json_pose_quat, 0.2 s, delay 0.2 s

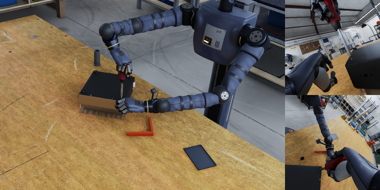R 632 -170 264, 1 -6 -100, -11 99 -6, 22, tips 15 28 124, 23 64 124, 6 66 124, -10 43 56, -22 42 51. L 700 -128 98, 44 -62 -65, -62 31 -72, 3, tips 18 -34 106, 18 -60 108, 6 -44 74, -10 -40 66, -22 -39 60. Base. Camera 1729 898 1152, -64 -54 -55, -68 73 6
{"right": {"position": [0.632, -0.170, 0.264], "rotation": [0.001, -0.057, 0.998, -0.031], "gripper": 0.022, "thumb": [0.015, 0.028, 0.124], "index": [0.023, 0.064, 0.124], "middle": [0.006, 0.066, 0.124], "ring": [-0.010, 0.043, 0.056], "little": [-0.022, 0.042, 0.051]}, "left": {"position": [0.700, -0.128, 0.098], "rotation": [0.060, -0.417, 0.808, -0.412], "gripper": 0.003, "thumb": [0.018, -0.034, 0.106], "index": [0.018, -0.060, 0.108], "middle": [0.006, -0.044, 0.074], "ring": [-0.010, -0.040, 0.066], "little": [-0.022, -0.039, 0.060]}, "base": [0.000, 0.000, 0.000]}

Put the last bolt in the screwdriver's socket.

{"right": {"position": [0.633, -0.170, 0.264], "gripper": 0.007, "thumb": [0.017, 0.047, 0.118], "index": [0.022, 0.054, 0.120], "middle": [0.007, 0.057, 0.121], "ring": [-0.010, 0.044, 0.056], "little": [-0.021, 0.042, 0.052]}, "left": {"middle": [0.006, -0.044, 0.073], "ring": [-0.010, -0.040, 0.065], "little": [-0.022, -0.039, 0.059]}, "base": [0.000, 0.000, 0.001]}
